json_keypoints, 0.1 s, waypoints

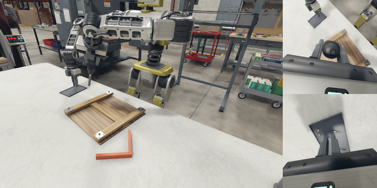R 366 -354 35, 0 0 -100, 1 100 0, 9. L 447 -32 282, -33 -57 -75, -66 71 -25, 36. Base. Camera 857 522 481, -73 -49 -48, -58 82 4
{"right": {"points": [366.2, -353.5, 154.9, 365.6, -368.2, 34.9, 365.8, -338.8, 34.9]}, "left": {"points": [486.5, 36.6, 372.0, 429.1, -12.5, 274.7, 465.8, -51.9, 288.9]}, "base": [0.0, 0.0, 0.000]}

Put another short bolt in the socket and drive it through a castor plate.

{"right": {"points": [362.7, -359.5, 149.8, 365.0, -374.1, 29.8, 359.4, -344.9, 29.8]}, "left": {"points": [486.3, 37.4, 372.6, 432.1, -16.2, 277.1, 462.4, -48.5, 289.1]}, "base": [-0.6, -0.1, 0.000]}
